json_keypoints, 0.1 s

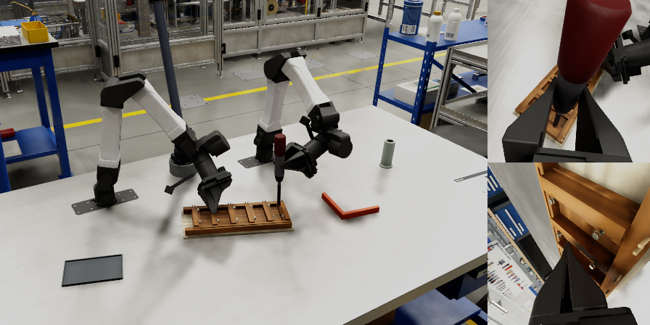R 326 -61 44, 81 6 -58, -58 12 -80, 0. L 380 135 177, 7 -92 -40, -100 -7 -2, 29. Camera 1417 -640 873, -75 47 -48, 52 85 2
{"right": {"points": [228.9, -68.4, 113.9, 332.3, -62.2, 52.4, 320.6, -59.9, 36.3]}, "left": {"points": [371.1, 244.7, 224.2, 355.1, 133.3, 175.9, 404.2, 136.5, 177.1]}}

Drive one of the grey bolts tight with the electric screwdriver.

{"right": {"points": [229.0, -68.4, 113.7, 332.3, -62.3, 52.2, 320.7, -59.9, 36.1]}, "left": {"points": [373.0, 246.6, 222.9, 360.8, 135.2, 175.7, 399.9, 137.5, 176.4]}}
